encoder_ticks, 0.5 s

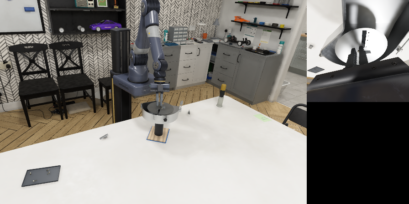R joints 16 30 115 -24 18 44, 429 -133 206, 27 -20 -94, 62 79 0, 10. Torso joints 585. Base. Camera 1184 -895 776, -64 61 -46, 67 74 5
2230,2391,3360,1780,2251,2547,10,585,0,0,2048

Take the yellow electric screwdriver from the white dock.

2167,2313,3352,1842,2346,2506,55,585,0,0,2048
